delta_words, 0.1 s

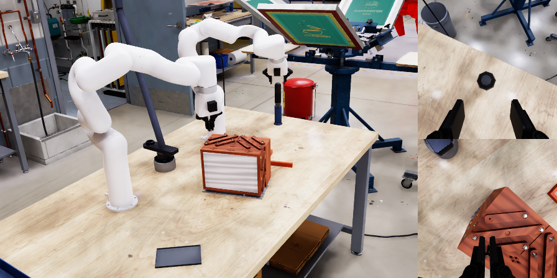R -39 631 1644, -1 99 13, 94 -4 34, 6. L 322 637 2252, 9 87 49, 98 0 -18, 62. Camera 907, -3 39 92, 100 7 0

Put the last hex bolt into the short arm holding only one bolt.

R left 3 down 6 away 17 tipnear 1 ccw 9 close 6
